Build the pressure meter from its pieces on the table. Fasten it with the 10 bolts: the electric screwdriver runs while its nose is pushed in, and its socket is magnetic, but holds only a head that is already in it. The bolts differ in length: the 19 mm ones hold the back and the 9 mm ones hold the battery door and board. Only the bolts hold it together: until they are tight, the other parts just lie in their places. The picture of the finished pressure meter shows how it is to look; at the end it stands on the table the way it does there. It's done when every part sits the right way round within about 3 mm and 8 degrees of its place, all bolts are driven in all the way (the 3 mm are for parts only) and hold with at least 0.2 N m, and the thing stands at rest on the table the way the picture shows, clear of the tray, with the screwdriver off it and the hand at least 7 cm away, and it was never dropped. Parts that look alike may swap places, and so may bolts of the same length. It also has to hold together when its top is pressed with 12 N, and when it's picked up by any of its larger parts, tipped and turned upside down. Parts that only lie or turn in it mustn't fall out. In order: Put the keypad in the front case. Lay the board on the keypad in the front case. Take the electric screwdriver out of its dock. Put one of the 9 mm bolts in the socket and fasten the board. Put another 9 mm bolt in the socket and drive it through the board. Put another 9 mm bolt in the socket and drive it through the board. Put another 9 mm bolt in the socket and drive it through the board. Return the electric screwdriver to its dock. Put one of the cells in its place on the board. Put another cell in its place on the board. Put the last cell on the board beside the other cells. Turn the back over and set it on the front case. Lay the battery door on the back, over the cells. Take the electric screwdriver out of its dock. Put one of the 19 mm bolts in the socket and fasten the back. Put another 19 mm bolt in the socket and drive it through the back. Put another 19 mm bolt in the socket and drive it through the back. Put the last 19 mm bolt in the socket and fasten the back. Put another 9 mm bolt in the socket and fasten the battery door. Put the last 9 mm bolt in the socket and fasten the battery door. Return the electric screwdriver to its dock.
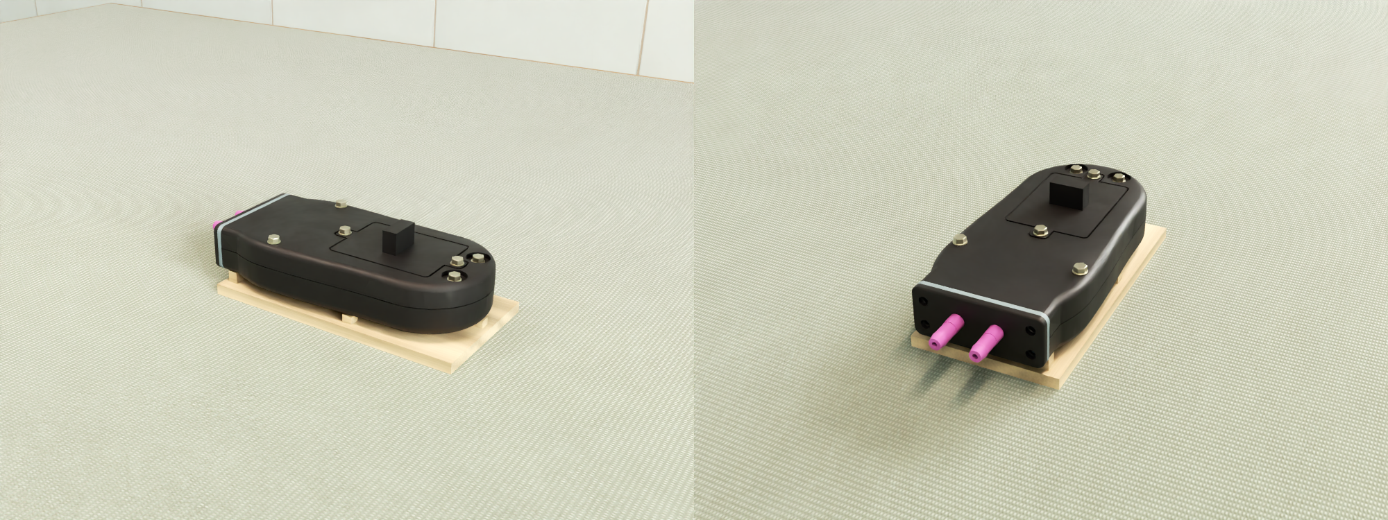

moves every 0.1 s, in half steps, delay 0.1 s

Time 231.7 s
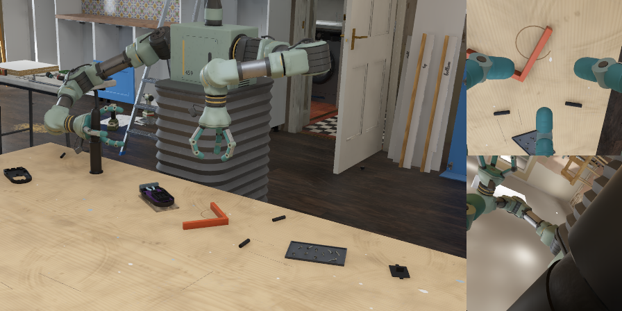C517 R402635752593500464536500593108t500442651i556533649m444532649e354610839 L488633676499600499519501598060t500538640i533481639m467481640e558560686

Rt500574492i462482507m535479507
Rt500571476m530482503
Ri480490500m521488500
Ri488494499
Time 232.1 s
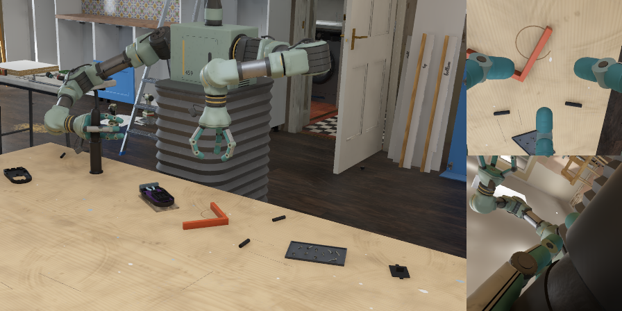C517 R402635751593499464536500593032t500521640i520517656m478513656e354610839 L488633676499600499519501598060t500538640i533481639m467481640e558560686

Rt500511491i491495499m508494499
Rt500513490m508493498
Rt500514489i494495498m507493498
R502492502t500515488i494494498m507492498
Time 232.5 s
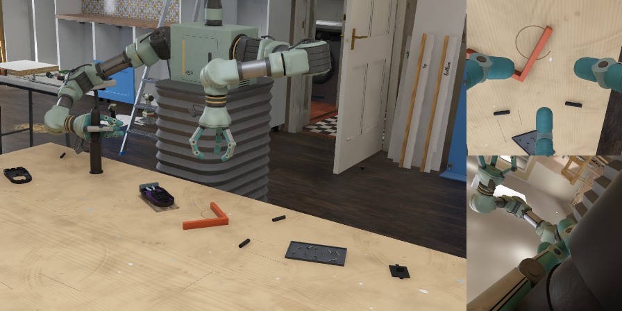C517 R403635751593499464536500593022t500519642i512514655m483512656e354610839 L489633676499600499519501598060t500538640i533481639m467481640e558560686

R503476504i495494498m506492498
R503454504t500520484i497494499m506491498
R502426502t500522482m506491498
R502404502t500523480i498494499m505490498
R500390502500500502500t500524478
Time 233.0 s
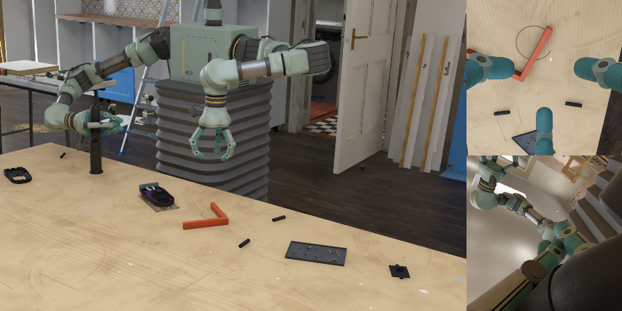C517 R403626752593499464536500593023t500521640i511514655m484511656e353606840 L488633676499600499519501598060t500538640i533481639m467481640e558560686

R498384502t500524478i499494499m504490498
R498386500t500523477i500494499m504490498
R500398500t500523477
R502416502m504489497
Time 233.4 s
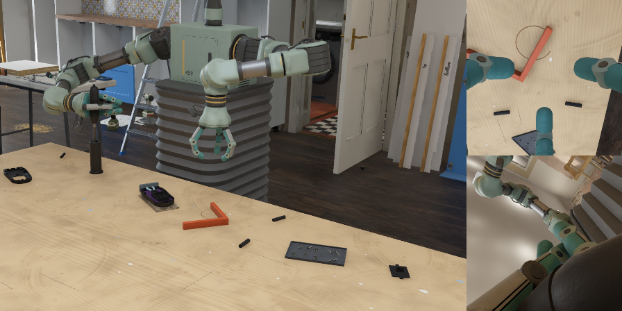C517 R402612751593499464536500593025t500525637i511513655m484511656e350599843 L488633676499600499519501598060t500538640i533481639m467481640e558560686

R502440502i500494500
R500464502t500522478m505488497
hold
Rm504489497
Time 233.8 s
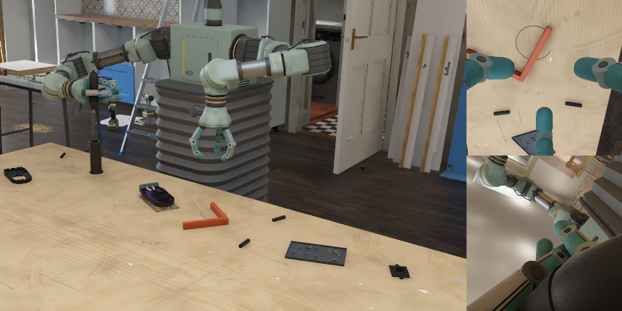C517 R402603751593499464536500593024t500525637i513513655m486508655e350596843 L488633676499600499519501598060t500538640i533481639m467481640e558560686

Ri499493499m503489498
R502496502
hold
Ri499493499m503489498
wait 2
Rm503489497
Ri500493500
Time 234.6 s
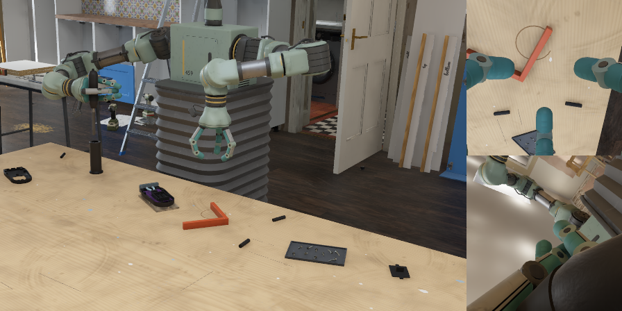C517 R402602751593499464536500593024t500524638i512512655m484509656e350597843 L488633676499600499519501598060t500538640i533481639m467481640e558560686

Rm504488497
Rm504489497
Ri500492499m504489497
Ri498491499
Ri496490498m501490499
Rm501491499
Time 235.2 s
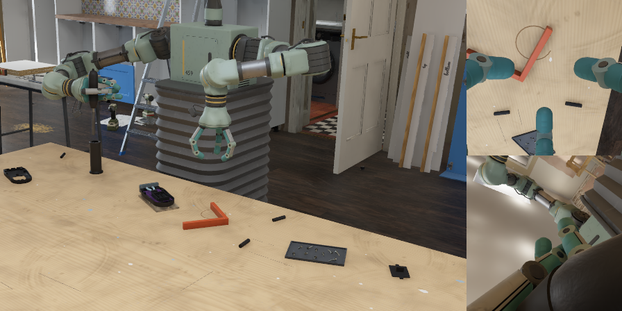C517 R402602751593499464536500593024t500524638i516515657m487506654e350597843 L488633676499600499519501598060t500538640i533481639m467481640e558560686

Ri498491498
Ri499492498
Ri498492498
Ri498492498
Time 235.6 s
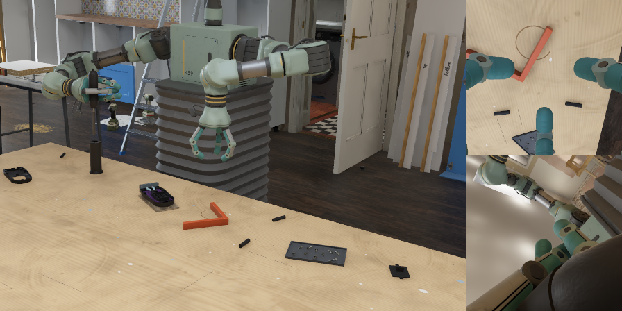C517 R402602751593499464536500593022t500524638i511511654m485508656e350597843 L488633676499600499519501598060t500538640i533481639m467481640e558560686

Ri500493499
hold
Ri501494500
hold
hold
Rt500523477i500494500
hold
Rt500523476
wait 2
Rt500520479
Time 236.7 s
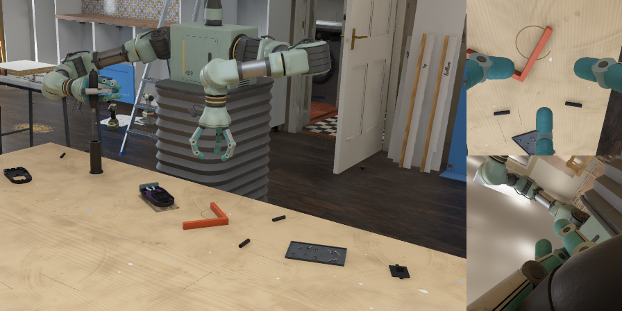C517 R402602751593499464536500593027t500529633i513512656m485508656e350597843 L488633676499600499519501598060t500538640i533481639m467481640e558560686

Rt500518480
Rt500519480
Rt500518481
hold
Rt500517482i498494499 B500502500
Rt500517483 B500511500
B500524500
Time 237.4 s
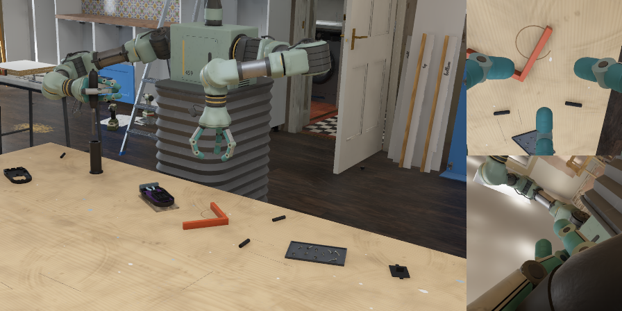C517 R403603751593499464536500593027t500529634i513512655m485508656e351597842 L489632676500600499519501598060t500538640i533481639m467481640e559560685

Rt500516484 B501537500
R515494493501500504500t500517483 B501549501
Rt500517483m504490497 B501558501
Rt500516485 B501564500
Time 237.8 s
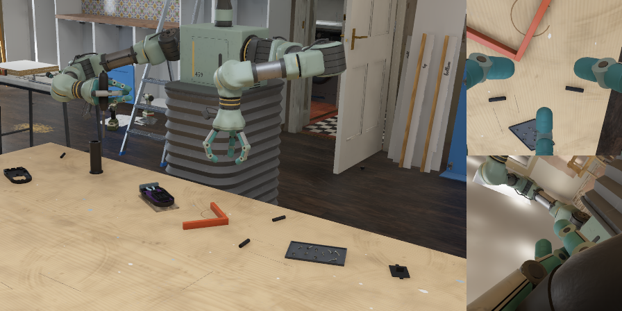C517 R418602739593499464536500593025t500528634i513512655m485507655e365597831 L504633665499600499519501598060t500538640i533481639m467481640e574561675

B501566500
Rt500515486m503491497 B501566500
Rt500517484 B501562501
Rm503491498 B501554501
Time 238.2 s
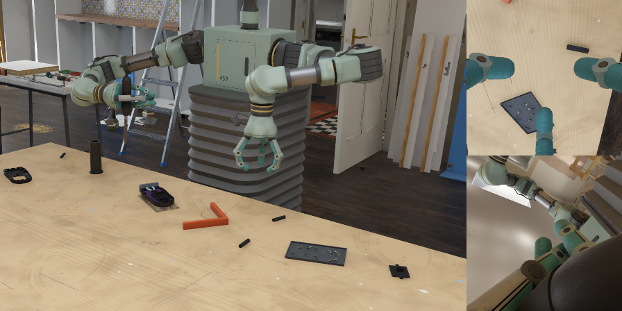C517 R439602723593500464536500593021t500525637i513512655m489505653e385596815 L525633649499600499519501598060t500538640i533481639m467481640e594560659

Rt500516485 B500545501
Rt500515486 B500533500
Rm502492498 B500519500
Rt500515486m501492499
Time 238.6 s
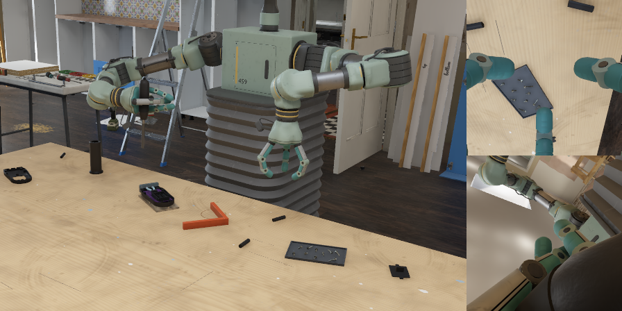C517 R451602714593500464536500593022t500526636i513512655m488506654e397596807 L537633640499600500518501598060t500538640i533481639m467481640e605560650

Rt500514487
Rm500493499
Rt500514488m499493499
Rt500513488
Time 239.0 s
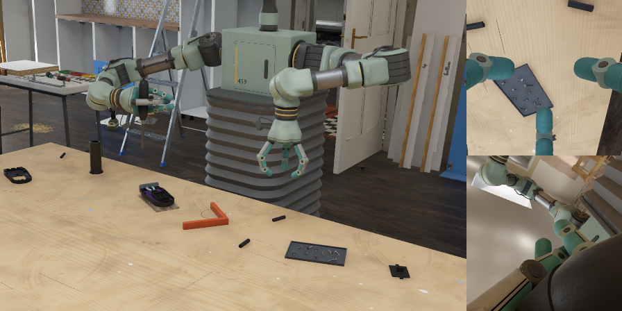C517 R449603715593499464536500593023t500525637i513512655m486507655e397596807 L536632641500600499519501598060t500538640i533481639m467481640e605560650

Rt500514488
Rt500515487m500493499
hold
Ri498493498
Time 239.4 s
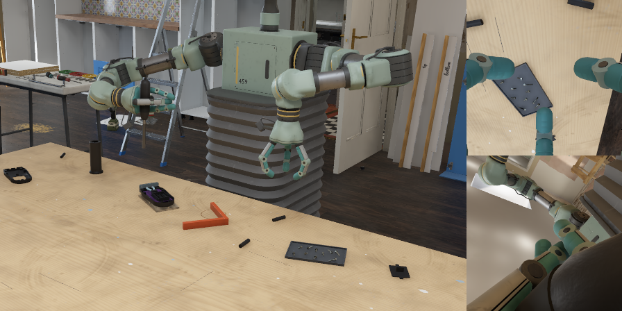C517 R450602715593500464536500593023t500523638i512512655m485508655e397596807 L536633640499600499518501598060t500538640i533481639m467481640e606560650

Rt500515486
Rt500515487
Rm501493499
Rt500513488i501495500
Rt500514487
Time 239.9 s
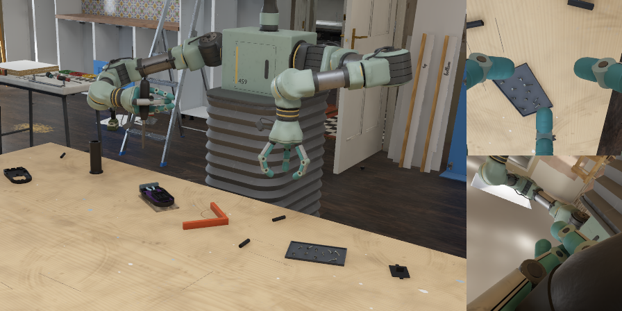C517 R450602715593499464536500593022t500524637i510511654m484508655e397596807 L536633640499600499518501598060t500538640i533481639m467481640e606560650

Ri501496500
Rt500512489
hold
Rt500511491i501496500m502493499
Rt500510491
Rt500510491
Rt500511490i499495500
Rt500510491i499495500
Ri500495500
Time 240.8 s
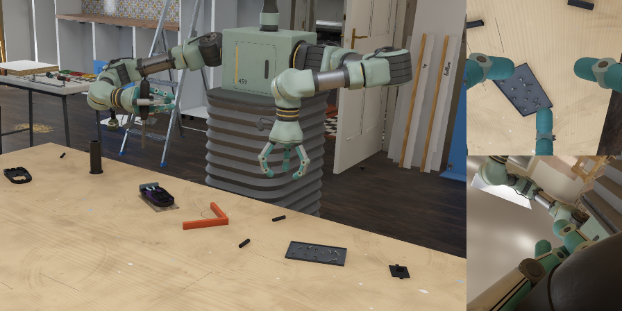C517 R450602715593499464536500593026t500526635i513512656m483508656e397596807 L536633640499600499519501598060t500538640i533481639m467481640e606560650

Ri500496500
Ri498495499
L502498500500496500500t500501501i501500501m499500501
L507498495500488500500
L514496487500474500500t500501502i502499503m498499503
Ri500496499m504493498 L520496480500458500500
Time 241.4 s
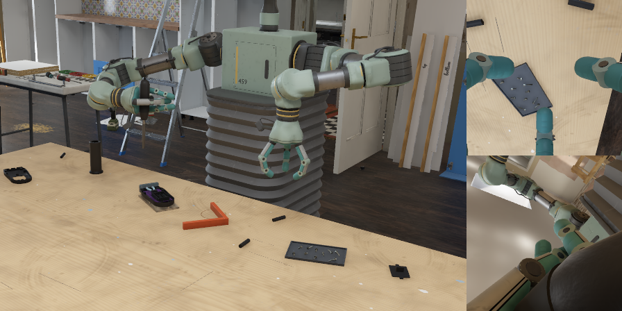C517 R450602715593499464536500593026t500527635i513512656m483508656e397596807 L537633640499600499516501599062t500539640i534481640m466481640e606561651

L525494471500442500500t500502504i502498504m498498504
Ri499496499 L530494464500430500500t500503503
Rm503493499 L532492457500420500500t500504504i503498504m497498504
Ri499495499 L532492455500416500500m498499502
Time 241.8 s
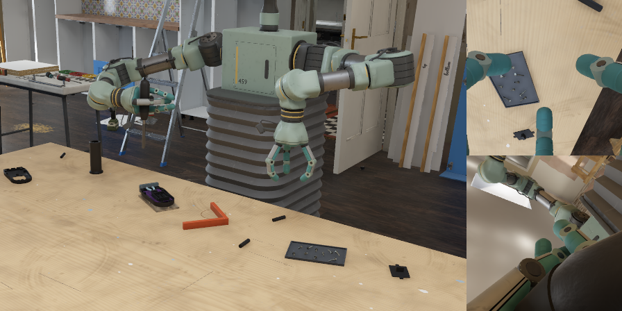C517 R450602715593499464536500593024t500527635i512512655m485507655e397596807 L540632635500600500486500599068t500542644i537479645m463479645e609562652

Rm503493499 L532492453500414500500t500504501i503499501m497498501
Ri500496500m506492497 L532492453500414500500
Rm509491497 L532492453498414500500t500504500i503498500m497498500
Rm510490496 L534492455498414500500
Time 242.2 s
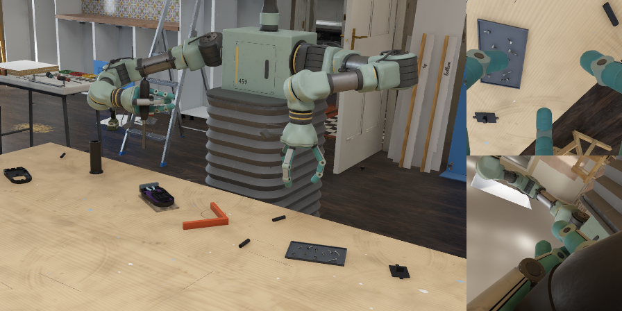C517 R450602715593499464536500593025t500527635i512512655m483509656e397596807 L545631628500600500444500583076t500546646i540477646m460477646e611563653

Rm504492498 L534494455498414500500t500503500i503498500m497498500
Rm508490496 L534492455500414500500
Rm501494498 L534492455500414500500t500504500i503498500m496498500
Rm500494498 L536494454500414500500m497499500
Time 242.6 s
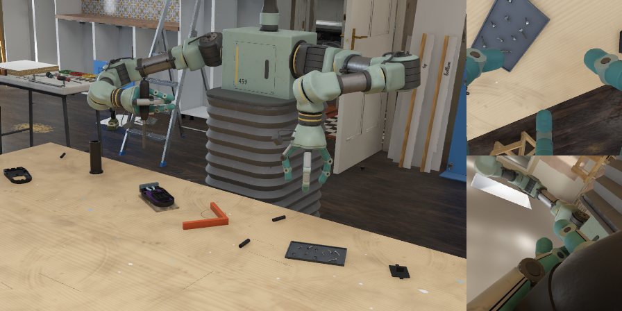C517 R450602715593499464536500593023t500526635i513512655m488507655e397596807 L550631620500600499413500550083t500550646i543475646m457475646e613564653

Rm499494498 L536494454500414500500t500504500i504498500m496498500
Rm499494498 L536494454500414500500
Rm499494498 L536492454500414500500t500503500i504498500m497498500
Ri499496500m498494497 L536494454500414500500
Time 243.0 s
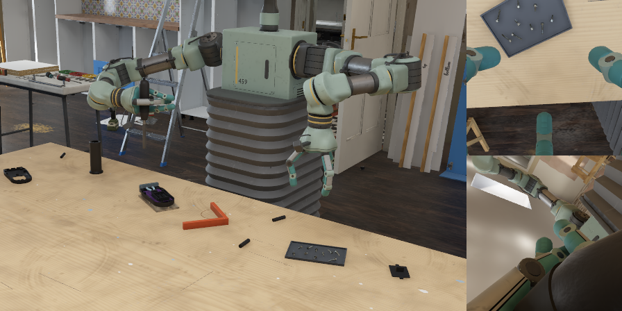C517 R450602715593500464536500593023t500526635i513512655m487507655e397596807 L555630613500600500400500506091t500554646i546473646m453473646e613565654

L534494455500414500500t500503500m498499500
Rm498494497 L534494455498414498500
Rm498495497 L532492455498414498500t500502500i502499500m498499500e484496493
Ri498494499m496497499 L532492455498414498500
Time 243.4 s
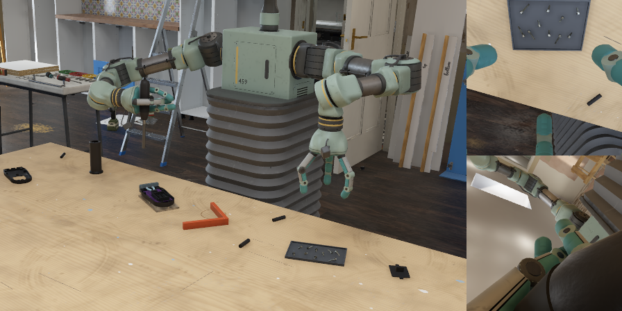C517 R450602715593500464536500593023t500527635i514514656m488505653e397596807 L560630606500600500408500461096t500557646i548472647m451472646e613566653

Rm495498500 L534492455500414500500
Ri498494499m496498501 L532492455500414500500
Ri499494499m495500502 L532490455500416500500
L529492460500424500500
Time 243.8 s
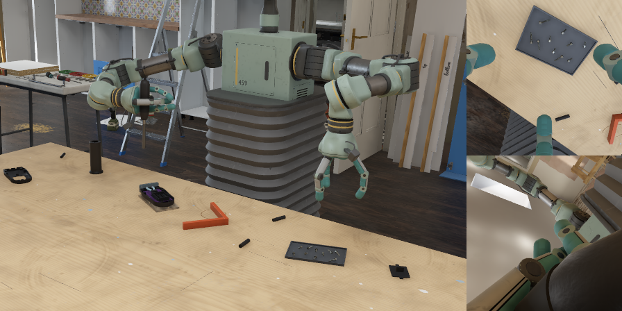C517 R450602715593500464536500593024t500527635i512513656m486506652e397597807 L565629599500600500434500425099t500557646i550471647m450471646e611566652

Ri501495500m499498501 L528492466500432500500
Ri501495499 L522494475500448500500
Ri500495499 L515496483498462498500
Rm500497500 L508496490498478498500
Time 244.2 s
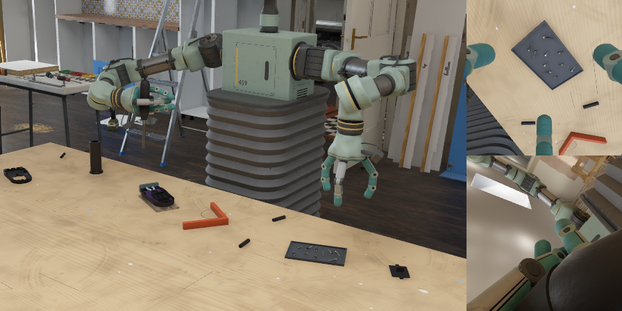C517 R450602715593500464536500593025t500527635i513512655m485507654e397597807 L569628593500600500464500407099t500557646i550471647m450471646e609566652

Rm502496500 L504496497
Ri500496500 L500496502500496500500
Rm501496500 L500496502
Rm501496500
